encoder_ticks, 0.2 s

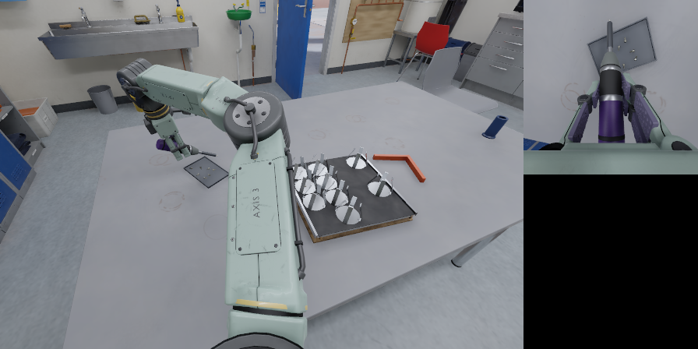R joints 8 111 -102 65 -79 87 121, 851 231 113, 19 -12 -97, -90 -41 -13, 32. Torso joints 570. Base. Camera 240 -3 546, 74 -3 -67, -4 -100 0
2140,3307,887,2786,1148,3043,3424,32,570,0,0,2048

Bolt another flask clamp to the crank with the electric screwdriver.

2229,3314,943,2785,1217,3059,3399,20,570,0,0,2048
